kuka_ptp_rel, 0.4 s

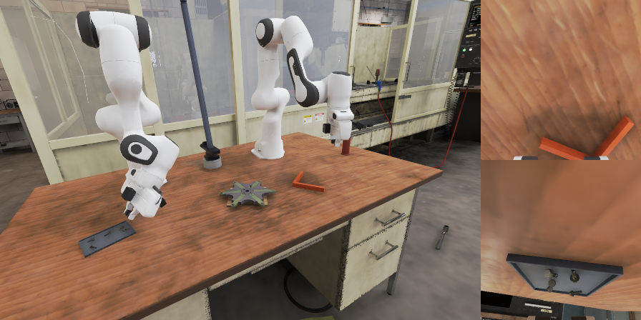R joints 17 10 -19 161 -89 37 -25, 371 -440 54, 10 -65 -76, 95 29 -12, 13. L joints -14 -5 8 152 1 33 -126, 480 402 170, 0 0 -100, 87 -49 0, 30. Camera 1143 -393 473, -84 42 -35, 47 88 -6

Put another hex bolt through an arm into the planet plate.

R: PTP_REL {A1 -0.62, A2 4.79, A3 -5.57, A4 -1.75, A5 -13.57, A6 -0.51, A7 15.21}
